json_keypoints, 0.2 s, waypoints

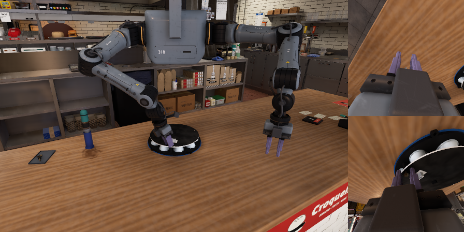R 323 -27 67, -22 29 -93, -82 -57 2, 23. L 522 398 147, 6 -3 -100, -46 -89 0, 28. Base. Camera 1249 25 597, -92 -3 -38, -3 100 0
{"right": {"points": [349.1, -61.7, 179.1, 340.9, -14.8, 66.8, 305.1, -39.5, 67.5]}, "left": {"points": [514.9, 401.8, 266.9, 510.9, 376.6, 147.2, 533.0, 419.3, 147.1]}, "base": [0.0, 0.0, 0.000]}

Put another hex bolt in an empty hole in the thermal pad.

{"right": {"points": [349.1, -61.1, 184.7, 340.9, -14.8, 72.2, 305.1, -39.5, 73.1]}, "left": {"points": [515.0, 401.4, 266.5, 510.7, 376.4, 146.8, 533.2, 418.8, 146.8]}, "base": [-0.4, -0.1, 0.000]}
